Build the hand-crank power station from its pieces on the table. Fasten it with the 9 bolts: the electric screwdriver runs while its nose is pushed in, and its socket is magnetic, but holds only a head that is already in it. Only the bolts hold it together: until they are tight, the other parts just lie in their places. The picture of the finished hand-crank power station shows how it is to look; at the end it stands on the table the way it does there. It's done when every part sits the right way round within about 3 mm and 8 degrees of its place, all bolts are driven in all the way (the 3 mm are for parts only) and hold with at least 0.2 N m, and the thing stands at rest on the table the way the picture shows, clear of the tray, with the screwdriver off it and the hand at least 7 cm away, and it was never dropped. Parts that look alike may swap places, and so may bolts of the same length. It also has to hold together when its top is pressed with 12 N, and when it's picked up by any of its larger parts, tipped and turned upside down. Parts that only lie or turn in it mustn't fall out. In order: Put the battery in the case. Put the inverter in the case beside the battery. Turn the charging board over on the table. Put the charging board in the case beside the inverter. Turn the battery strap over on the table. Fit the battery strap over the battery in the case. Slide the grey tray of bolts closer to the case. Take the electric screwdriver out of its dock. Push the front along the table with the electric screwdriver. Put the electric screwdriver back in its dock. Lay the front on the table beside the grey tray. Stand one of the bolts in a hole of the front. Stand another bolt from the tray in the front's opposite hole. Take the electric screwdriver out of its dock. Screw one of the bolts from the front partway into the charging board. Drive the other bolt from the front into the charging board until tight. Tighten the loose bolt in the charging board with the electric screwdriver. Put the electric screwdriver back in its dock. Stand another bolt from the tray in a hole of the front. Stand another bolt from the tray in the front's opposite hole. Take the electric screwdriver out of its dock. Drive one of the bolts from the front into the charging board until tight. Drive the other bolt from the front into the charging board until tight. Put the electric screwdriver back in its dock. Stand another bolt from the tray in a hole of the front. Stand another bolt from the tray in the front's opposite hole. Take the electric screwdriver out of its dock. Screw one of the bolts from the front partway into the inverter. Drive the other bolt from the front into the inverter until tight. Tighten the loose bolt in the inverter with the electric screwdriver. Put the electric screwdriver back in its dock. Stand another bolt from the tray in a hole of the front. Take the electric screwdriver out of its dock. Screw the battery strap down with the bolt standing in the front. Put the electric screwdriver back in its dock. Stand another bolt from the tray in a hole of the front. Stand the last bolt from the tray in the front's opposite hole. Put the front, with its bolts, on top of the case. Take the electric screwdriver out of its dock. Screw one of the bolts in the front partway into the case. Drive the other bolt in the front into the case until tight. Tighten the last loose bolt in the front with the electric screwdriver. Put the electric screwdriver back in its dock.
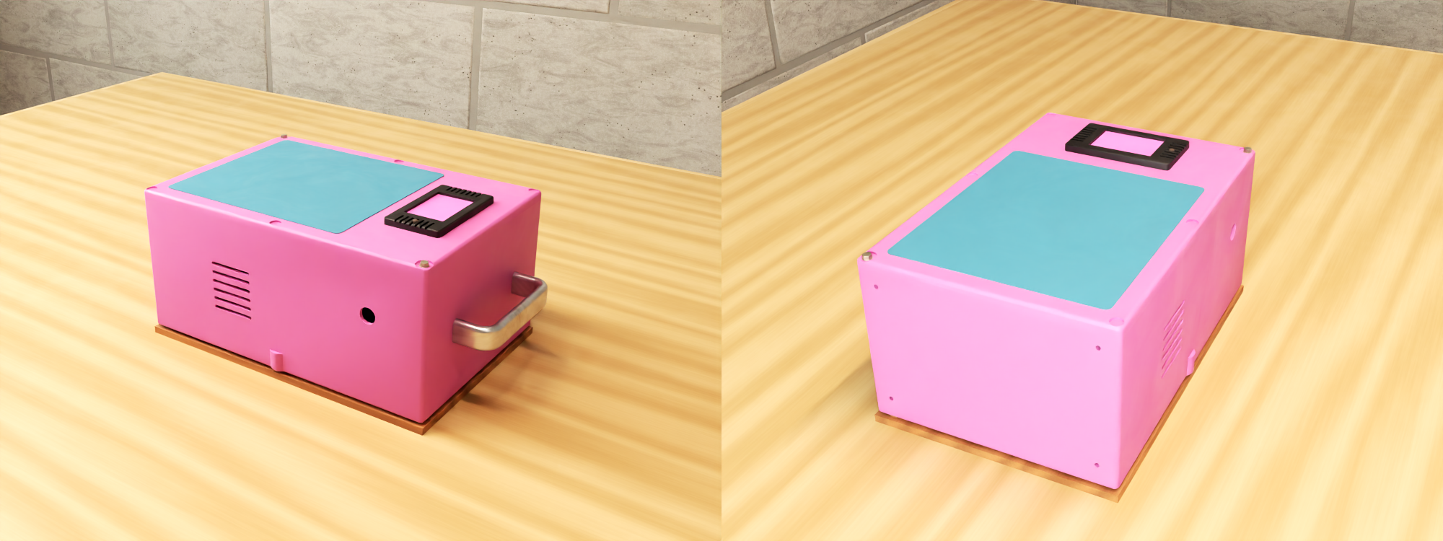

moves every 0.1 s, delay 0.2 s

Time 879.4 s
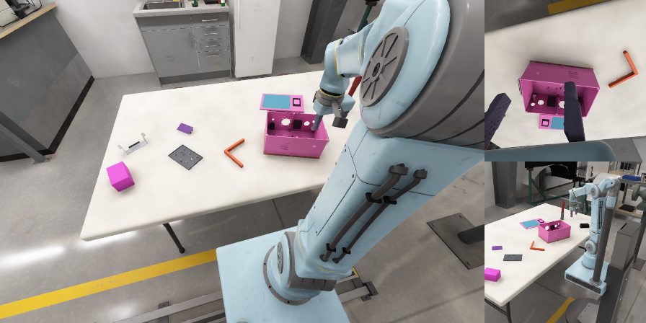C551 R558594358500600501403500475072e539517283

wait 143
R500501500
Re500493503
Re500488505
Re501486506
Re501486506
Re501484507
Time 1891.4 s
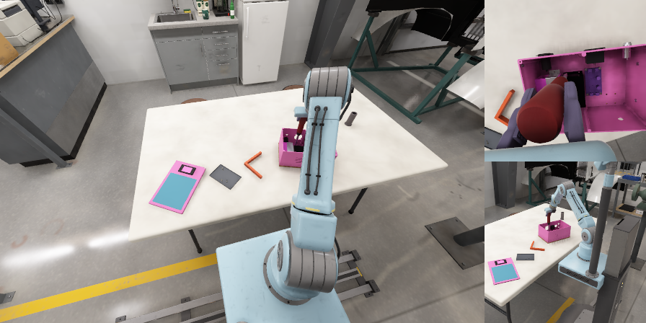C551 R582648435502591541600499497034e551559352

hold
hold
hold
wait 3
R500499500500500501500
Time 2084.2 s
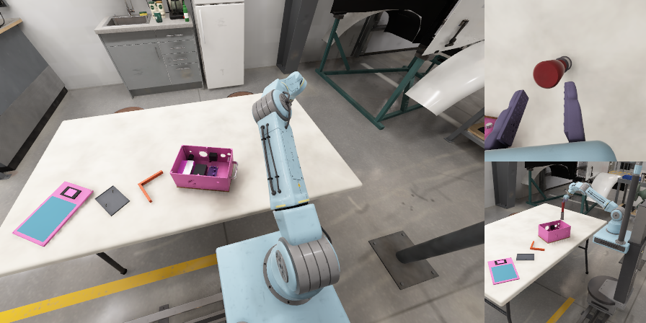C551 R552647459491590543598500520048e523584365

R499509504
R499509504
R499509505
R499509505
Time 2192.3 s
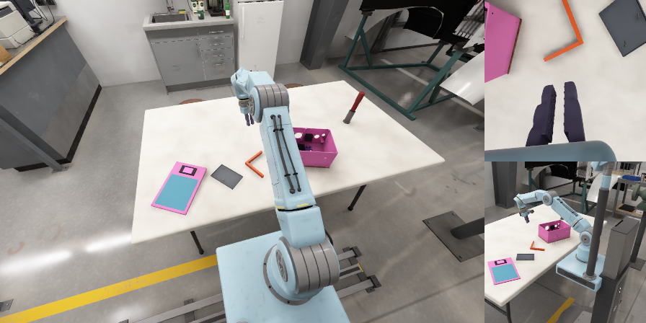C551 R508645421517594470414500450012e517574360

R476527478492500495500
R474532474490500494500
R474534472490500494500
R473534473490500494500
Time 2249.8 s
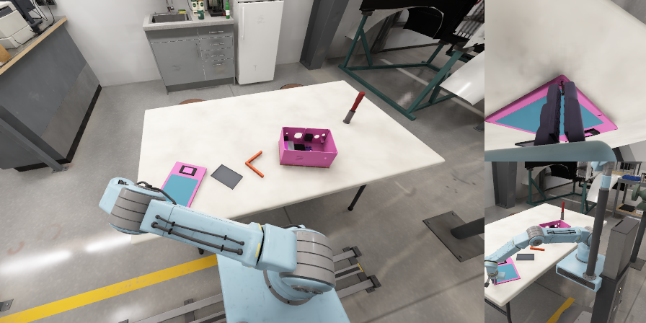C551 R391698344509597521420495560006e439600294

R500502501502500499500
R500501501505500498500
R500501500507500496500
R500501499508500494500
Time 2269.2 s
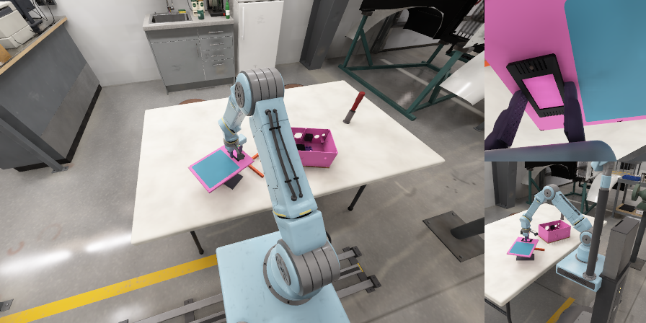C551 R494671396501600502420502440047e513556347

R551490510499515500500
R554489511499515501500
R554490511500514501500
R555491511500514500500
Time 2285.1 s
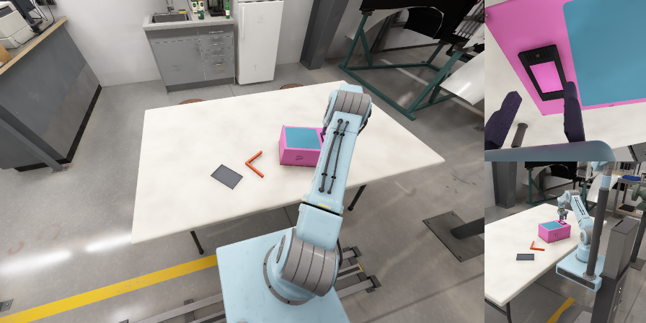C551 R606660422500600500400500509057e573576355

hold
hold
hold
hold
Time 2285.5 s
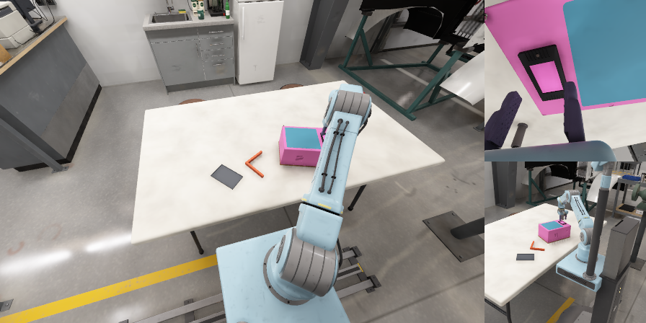C551 R606660422500600500400500509057e573576355

hold
hold
hold
hold
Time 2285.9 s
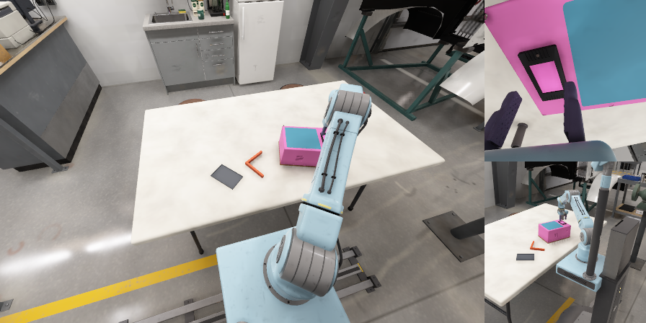C551 R606660422500600500400500509057e573576355

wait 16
R504500496500502500500
R511501489501504500500
R519502480502507499500
R524503472502510498500
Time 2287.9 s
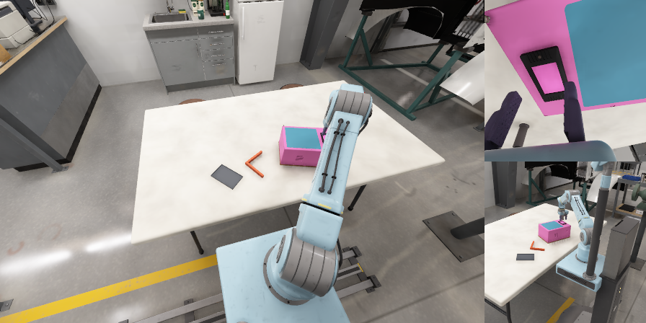C551 R608661420500600500401500512057e574575354

R527503468503512499500
R530503466503512499500
R531504465503513499500
R530504465503513499500
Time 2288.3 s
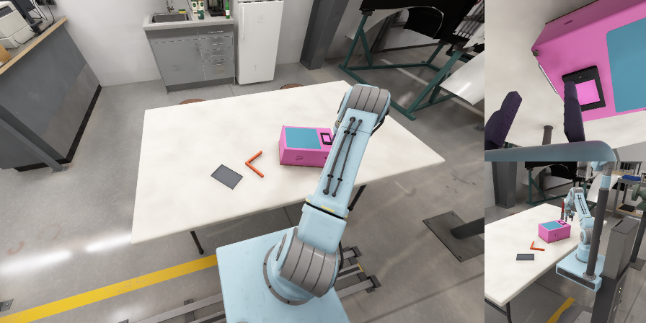C551 R619662407502600504404501528057e579568348

R528508467503512499500
R526511469503511499500
R519515477502508500500
R511515487501504500500
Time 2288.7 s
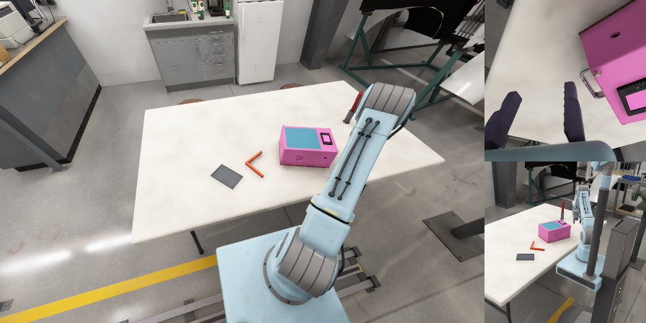C551 R632666391505599509411500546057e586564341

R504512495500502500500
R501505499
hold
hold
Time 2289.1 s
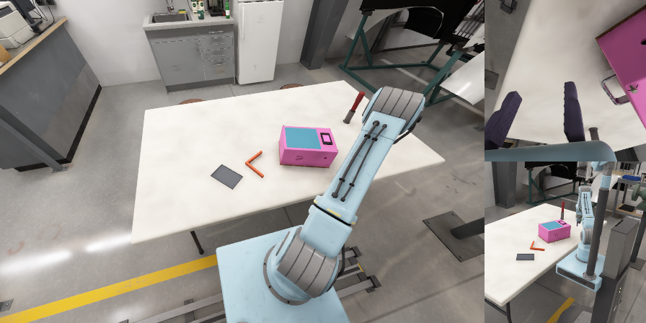C551 R634670389505599509413500549057e589566340

hold
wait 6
R500500500500499500500
R499500503500493500500
R499500506500487500500
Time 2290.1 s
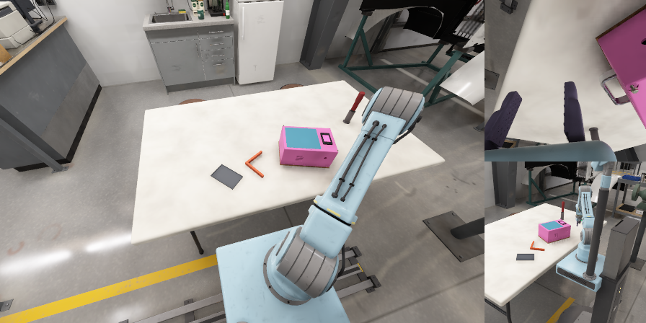C551 R634670389505599509412500548057e589566340

R499500509499479500500
R498500511498474500500
R498500514498471500500
R498500515499470500500
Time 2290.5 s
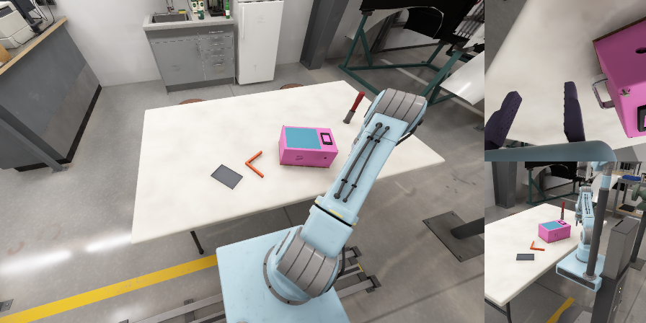C551 R634670393503600508402501521057e592568340

R499500514500469500500
R498500514500469501500
R498500515500470501500
R498501514500470501500
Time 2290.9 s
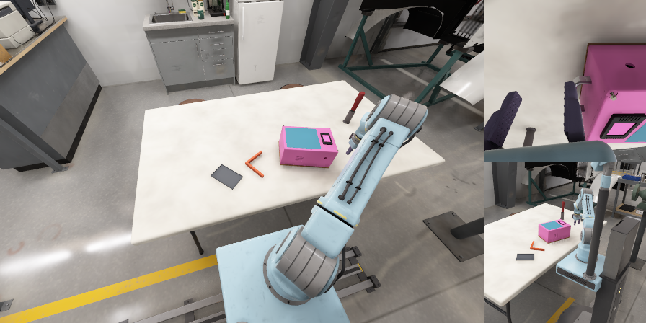C551 R633670399499600507403500475057e596573340

R498500514501470501500
R498500515501470501500
R499500514501471500500
R499501512501473501500
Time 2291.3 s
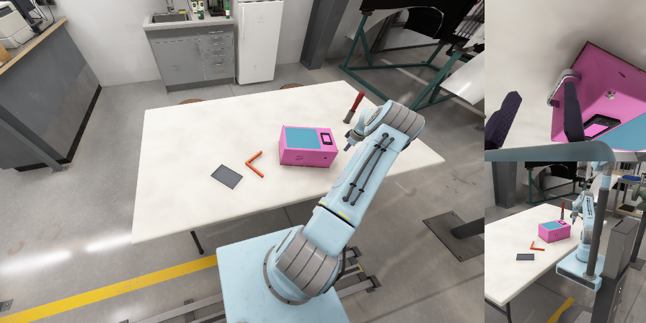C551 R632670406494600506424500435057e599580341

R499500510502478501500
R499500507501484501500
R499500504501492500500
hold
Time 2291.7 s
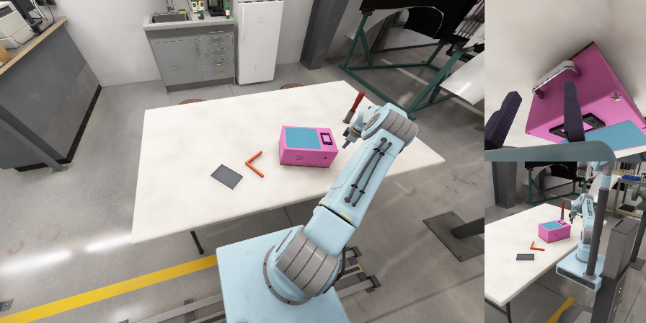C551 R632670410491599505450500414057e600585342

R500500500500500500500
hold
hold
hold
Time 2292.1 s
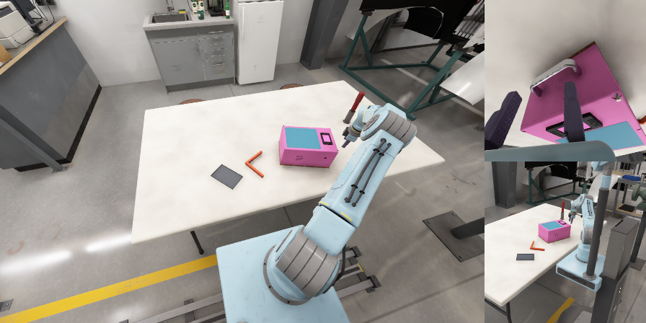C551 R631670410491599505452500413057e600585343

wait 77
B500498500
B501493500
B501486500
B500478500
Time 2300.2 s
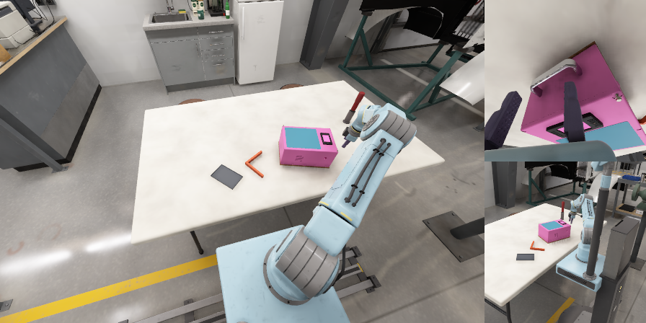C551 R632670410491599505451501413057e600585342

B500471500
B500464500
B501458500
B501453500
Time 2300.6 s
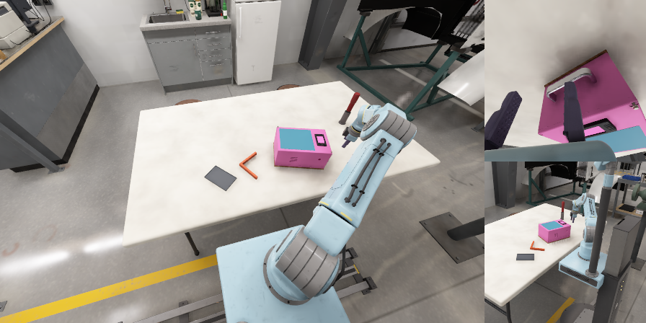C551 R632670410491599505451500413057e600585342

B500448500
B501443501
B501439501
B501436500
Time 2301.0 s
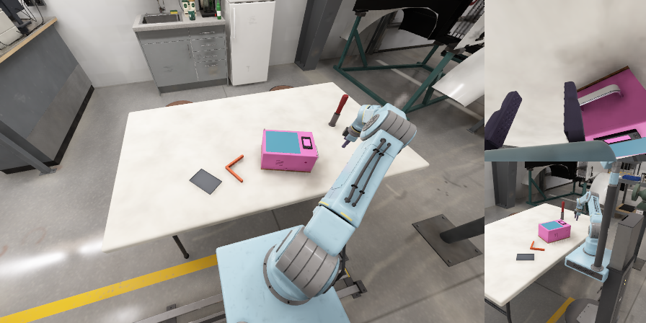C551 R632670410491599505451500413057e597585342

B501433500
B501431500
B501430500
B501429500
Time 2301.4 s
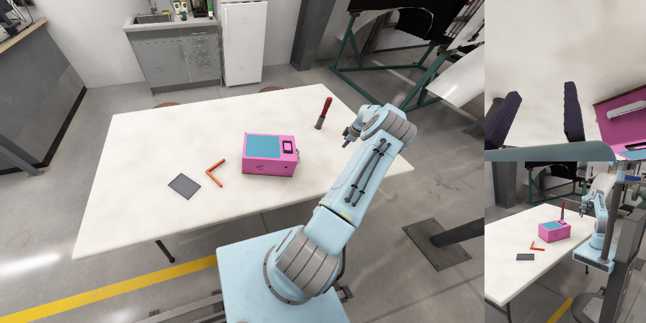C551 R632670410491599505451500413057e597585342

B501430500
B500431501
B500434501
B501435500
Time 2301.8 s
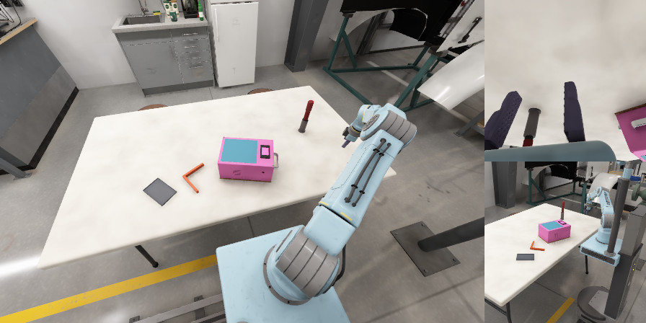C551 R631670410491599505451500413057e597585342

B501439500
B501442500
B501448500
B500453500
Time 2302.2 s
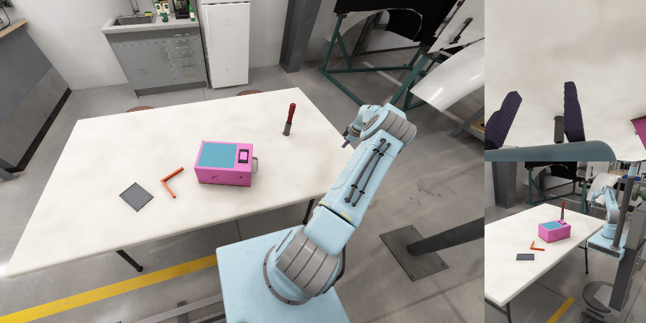C551 R631670410491599505451500413057e597585342

B500459500
B501465500
B501471500
B500478500
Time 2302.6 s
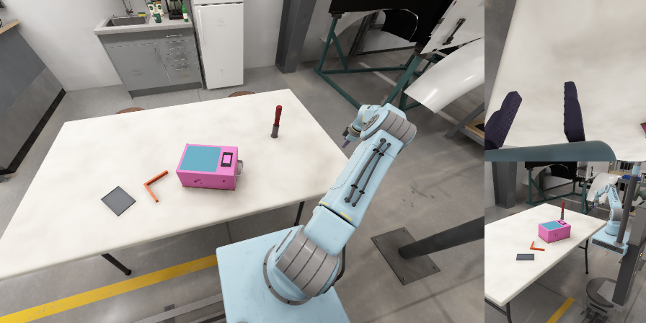C551 R631670410491599505451500413057e600585343

B500488500
hold
hold
hold
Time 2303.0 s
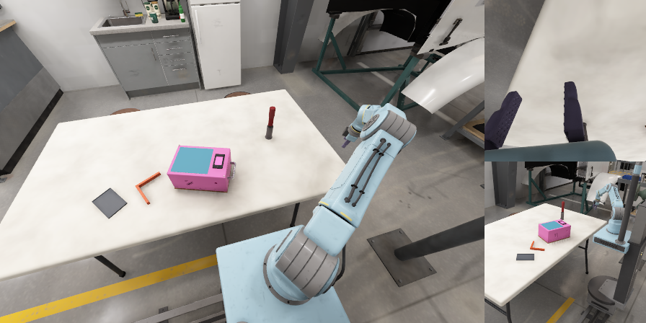C551 R631670410491599505451500413057e600585342

hold
hold
hold
hold
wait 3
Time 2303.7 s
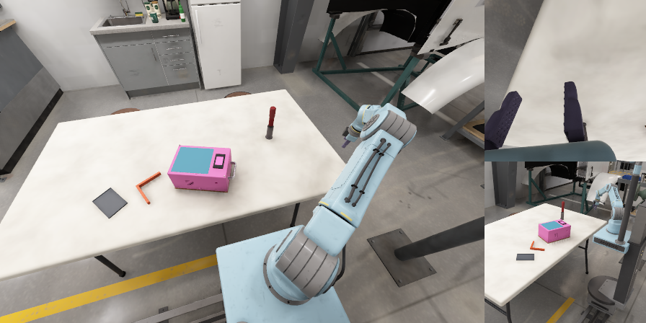C551 R631670410491599505451500413057e600585343

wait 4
R493497503501496499500
R483493508503491498503
R470489514504486496503
R462487517505481494494
R456486520506478493500
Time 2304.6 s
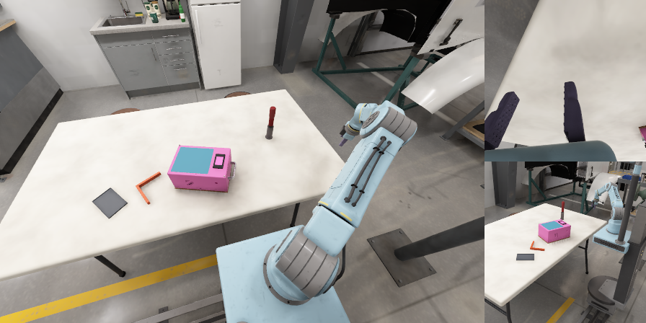C551 R622667414495599509466506406054e597581343

R455485521506478493500
R454485522505477492500
R451483522505477492500
R452482522505477491500
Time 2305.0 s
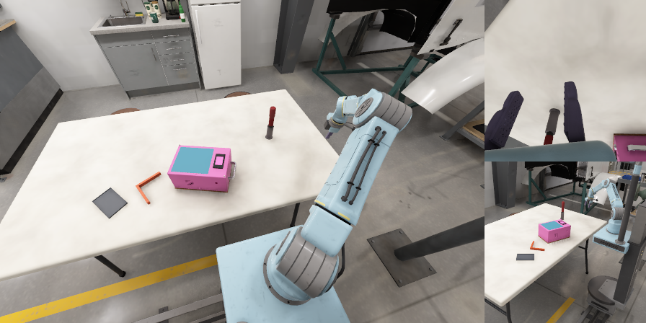C551 R605661423501599515496515401054e587572346

R454482522504477491497
R453483522504477490500
R454483521504478490496
R455482521503478489500
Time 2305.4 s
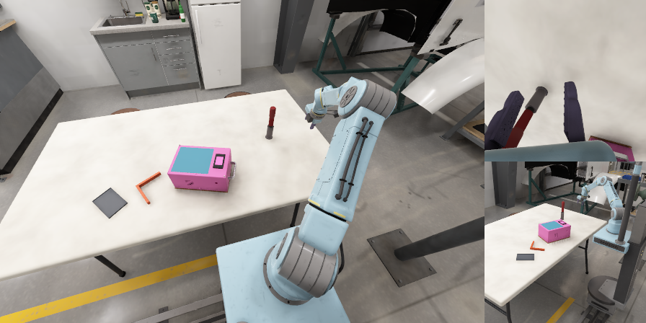C551 R584654432508597523533519408051e574566349

R453482522502478489500
R453483522502478489500
R454483522502478488500
R455484523502479488500
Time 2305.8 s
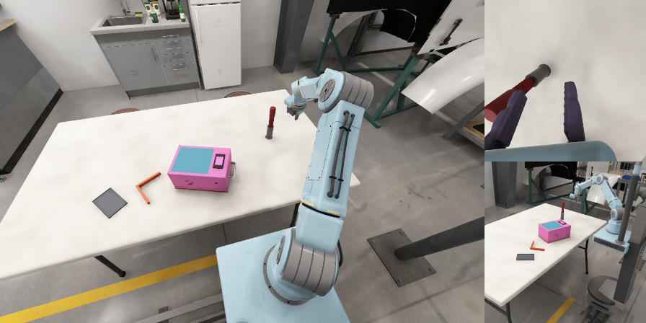C551 R562645443516594532567513427050e561563352

R456486523501480488503
R467492520500484490500
R479500515500490493494
R491504509500495496500
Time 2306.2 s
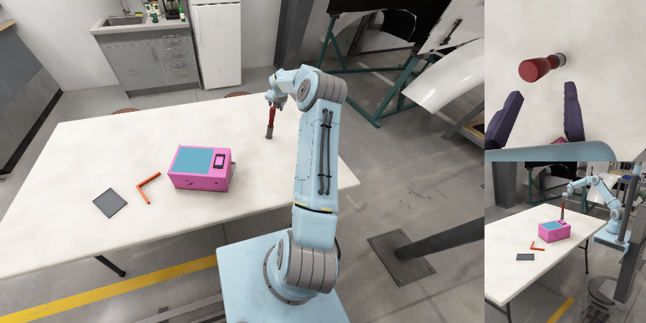C551 R547640451521590537584503446052e548566357

hold
hold
R500500500
hold
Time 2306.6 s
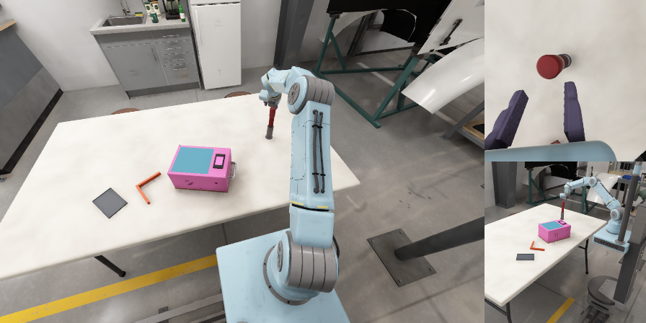C551 R544641453522590538587499450048e545568358

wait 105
R501503501
R502509504501500500500
R502513506501500499500
R502511505
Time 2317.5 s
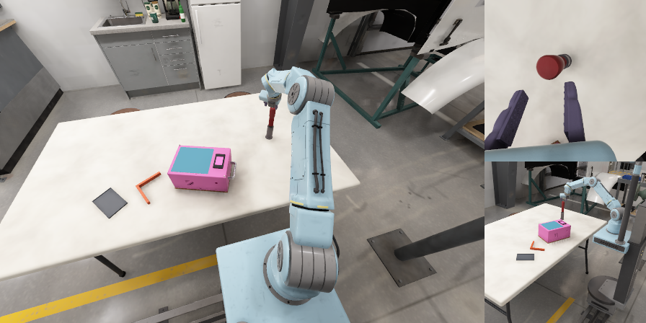C551 R544643454522590539587500450048e545569359

R501509504
R502508504
R502508504
R502508504
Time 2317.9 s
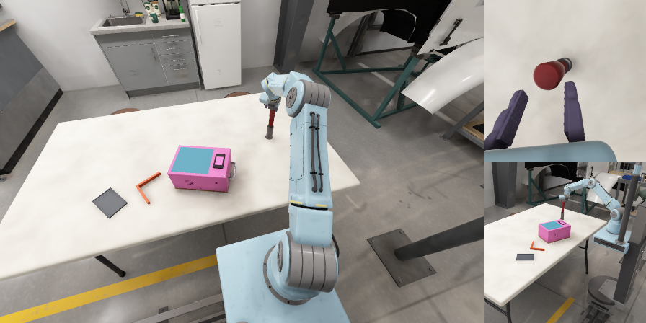C551 R545647456523589539587499450048e545573361

R503508503
R502508503
R502509503
R502510504
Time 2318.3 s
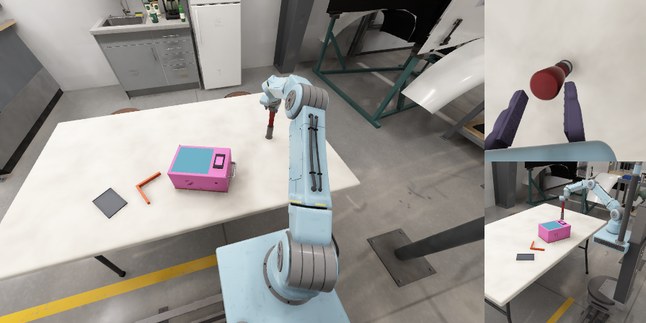C551 R546651458523589539587499450048e545576362

R502509504
R502508503
R502509503
R503509504
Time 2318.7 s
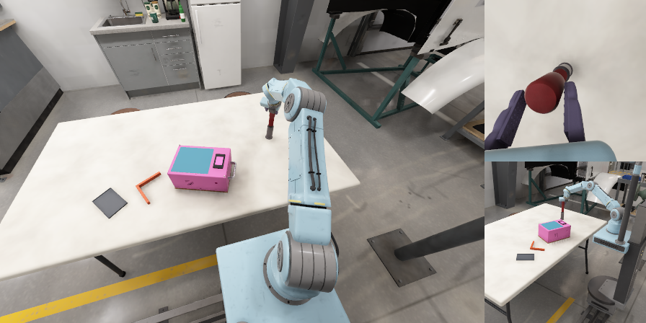C551 R547655459523589539587499450048e546580364

R502508504
R501507503
R501506503
R500504503
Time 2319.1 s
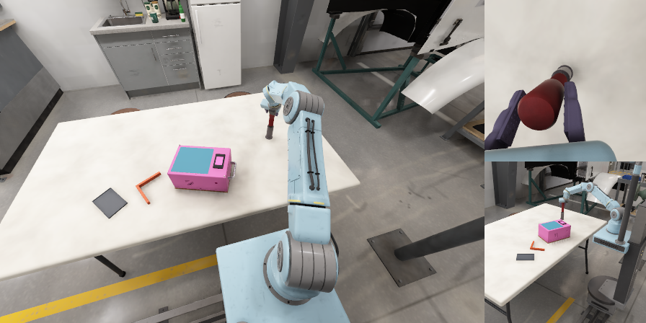C551 R548658461523589539587499450048e546583365

R500503502
hold
R500500501
hold
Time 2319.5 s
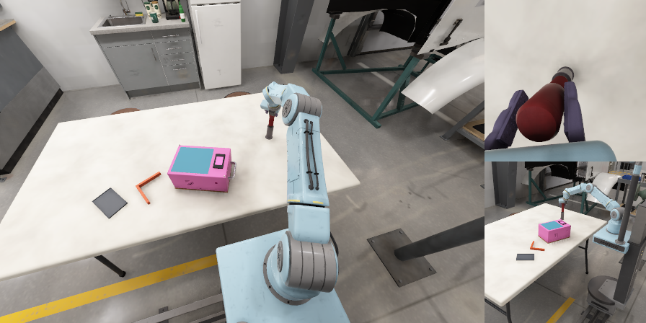C551 R548659462523589539587499450048e545585366

hold
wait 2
R500500500500500500460
R500500500500500500460
R500500500500500500460
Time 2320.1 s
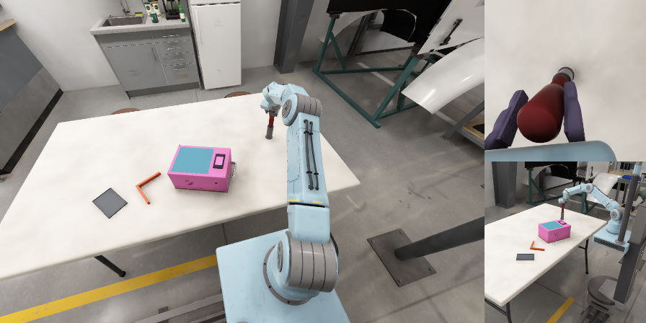C551 R548659462523589539587499450048e545585366

R500500500500500500465
hold
hold
hold
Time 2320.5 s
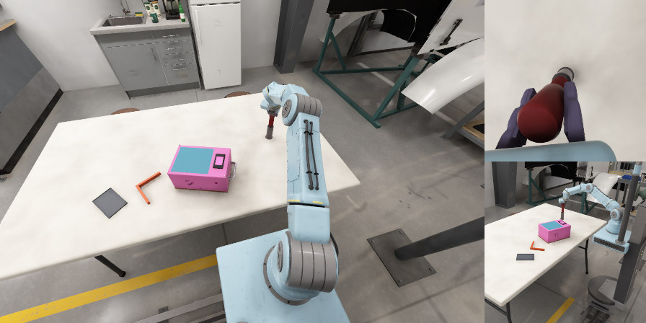C551 R548659462523589539587499450034e545585366

hold
hold
hold
hold
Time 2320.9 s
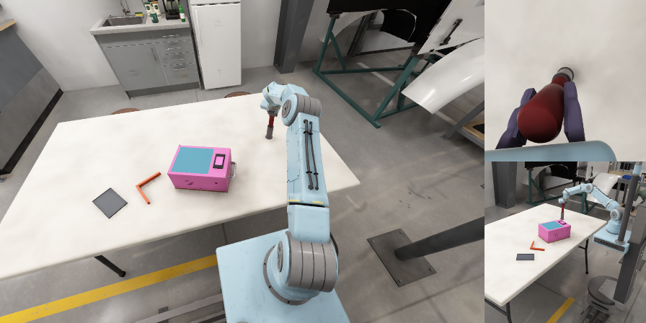C551 R548660462523589539587499450034e545585366

hold
hold
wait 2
R500497500
R499492500
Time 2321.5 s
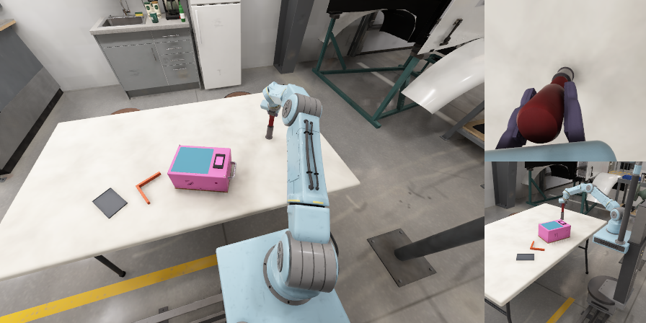C551 R548660462523589539587499450034e545585366

R499486500
R500483499
R500480500
R500473500
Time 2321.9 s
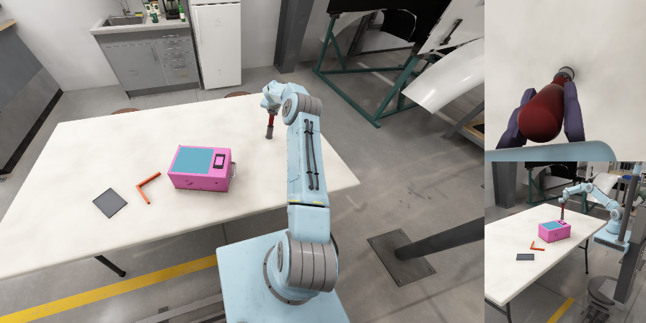C551 R548655462523589539587499450034e545583365

R500467501
R501463500
R500462500
R500469499
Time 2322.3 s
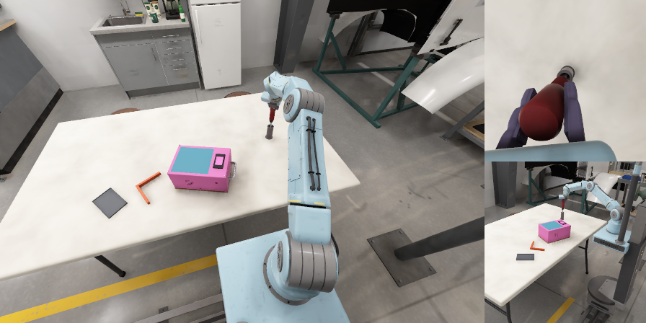C551 R548644462523589539587499450034e545578363

R500478499
R500490499
R500496500
hold
